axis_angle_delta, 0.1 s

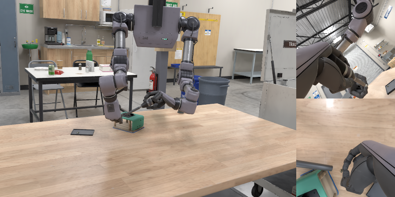R 508 -194 106, -80 21 -57, 59 9 -80, 0, tips 15 40 108, 21 51 110, 5 44 67, -12 42 59, -27 39 54. L 483 -56 177, 17 -89 -43, 9 44 -89, 25, tips 15 -28 124, 22 -68 125, 5 -68 125, -12 -43 56, -28 -40 51. Base. Camera 1977 -161 560, -97 7 -23, 6 100 6

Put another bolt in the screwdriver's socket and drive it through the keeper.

right position: 0.0 0.1 0.0; rotation: -0.32 -0.32 -0.89 0.1; thumb: 0.1 0.3 -0.1; index: 0.0 -0.4 -0.3; middle: 0.0 0.0 0.0; ring: 0.0 0.0 -0.1; little: 0.0 0.0 -0.1
left position: 0.0 0.0 0.1; gripper: 1.0; thumb: 0.3 -2.9 -1.1; index: 0.0 1.5 -0.5; middle: -0.1 1.4 -0.6; ring: 0.0 0.1 0.1; little: 0.0 0.1 0.0
